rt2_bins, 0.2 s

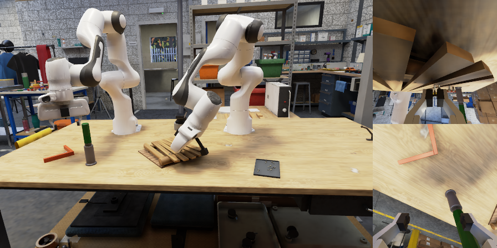R 521 -441 179, 1 0 -100, -56 83 0, 80. L 512 57 63, -19 -53 -82, 94 -34 0, 6. Camera 1460 198 436, -96 -11 -26, -10 99 -4

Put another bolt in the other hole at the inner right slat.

0 128 128 128 128 128 128 1 128 128 127 128 128 128 255
